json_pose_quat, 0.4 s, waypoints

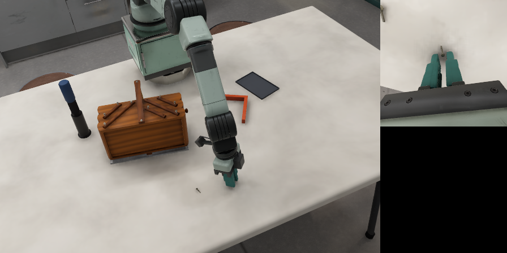R 647 -27 17, 10 9 -99, -68 73 0, 14. Camera 1240 -337 920, -67 22 -70, 39 92 -8
{"arm": {"position": [0.647, -0.027, 0.017], "rotation": [0.066, -0.364, 0.929, 0.025], "gripper": 0.014}}

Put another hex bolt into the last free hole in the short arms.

{"arm": {"position": [0.647, -0.027, 0.013]}}
